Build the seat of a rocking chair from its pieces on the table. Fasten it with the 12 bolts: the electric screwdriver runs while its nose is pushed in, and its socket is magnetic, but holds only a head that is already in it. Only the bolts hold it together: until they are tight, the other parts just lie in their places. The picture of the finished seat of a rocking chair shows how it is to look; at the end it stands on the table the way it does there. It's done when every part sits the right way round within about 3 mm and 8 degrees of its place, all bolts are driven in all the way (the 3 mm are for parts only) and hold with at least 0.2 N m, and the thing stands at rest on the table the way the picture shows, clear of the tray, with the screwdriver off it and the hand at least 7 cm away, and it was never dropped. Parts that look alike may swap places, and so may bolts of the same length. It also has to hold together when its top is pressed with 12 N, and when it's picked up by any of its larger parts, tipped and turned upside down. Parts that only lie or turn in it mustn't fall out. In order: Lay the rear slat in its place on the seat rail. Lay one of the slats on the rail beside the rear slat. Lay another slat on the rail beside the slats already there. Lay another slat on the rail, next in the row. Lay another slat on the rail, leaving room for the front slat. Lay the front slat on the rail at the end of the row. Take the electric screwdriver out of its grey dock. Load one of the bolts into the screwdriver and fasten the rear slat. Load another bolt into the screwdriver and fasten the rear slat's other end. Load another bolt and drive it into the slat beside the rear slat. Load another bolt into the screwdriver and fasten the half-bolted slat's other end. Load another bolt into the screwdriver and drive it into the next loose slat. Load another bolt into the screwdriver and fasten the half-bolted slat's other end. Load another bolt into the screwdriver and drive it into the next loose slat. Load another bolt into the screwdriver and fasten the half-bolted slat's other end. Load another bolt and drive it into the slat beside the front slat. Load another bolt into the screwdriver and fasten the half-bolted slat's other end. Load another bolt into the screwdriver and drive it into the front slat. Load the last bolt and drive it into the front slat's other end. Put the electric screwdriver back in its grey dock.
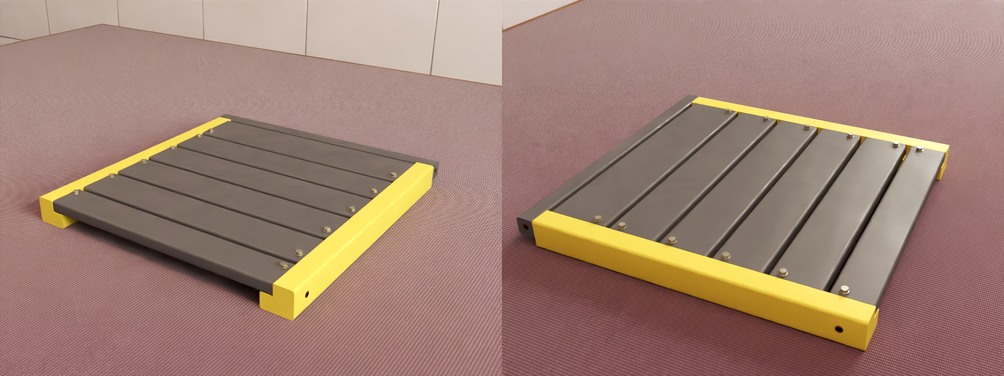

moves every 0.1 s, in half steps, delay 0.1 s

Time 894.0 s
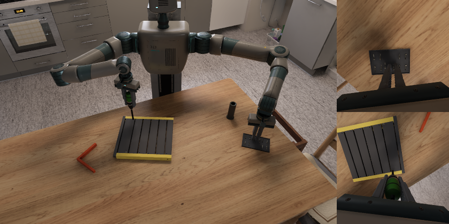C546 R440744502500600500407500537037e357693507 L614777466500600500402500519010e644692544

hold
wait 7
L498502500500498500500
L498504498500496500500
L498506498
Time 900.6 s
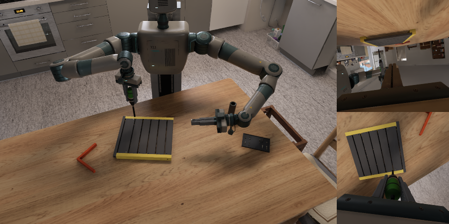C546 R447732498500600500407500536037e364682502 L523742467401511502498500400002e637712533

R617444460 L500498502
R617446456e614438451
R615448454e610428465
R611448453
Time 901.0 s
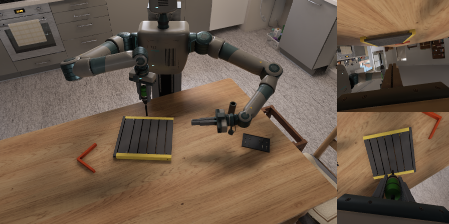C546 R467723490499600501407499537037e384671493 L524742466401510502498500400002e637711533

R609452457
R607452459
R609454459e610468481
R611450457
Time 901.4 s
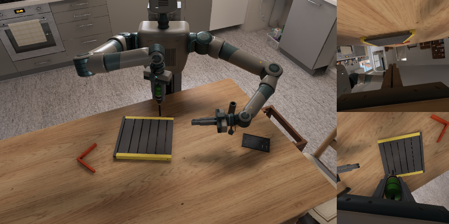C546 R487715483500600501407499537037e404664489 L524742467401510502498500400002e637712533

R611448455e617462496
R611448453e618446508
R609446453
R609446455
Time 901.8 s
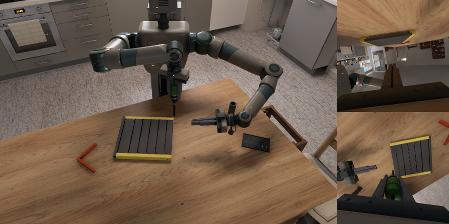C546 R506707474499600501407499536037e425656489 L524742467401510502498500400002e637711533

R603456460
R592468465
R567486475
R534504485
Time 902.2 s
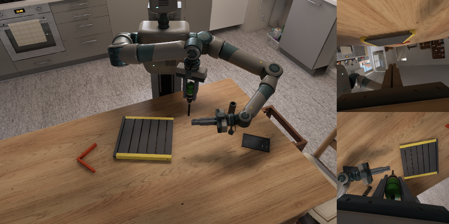C546 R523701468500600501407499537037e444653492 L524742467401510502498500400002e637711533

R509512493e514506499
R496512498
hold
R498500502
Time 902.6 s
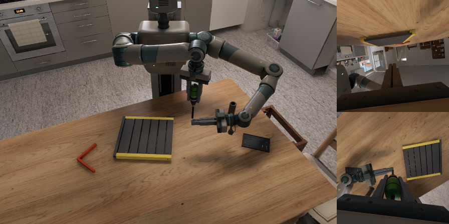C546 R524704467500600500407500537037e444654492 L523742467401511502498500400002e637711533

L500496502
hold
hold
hold
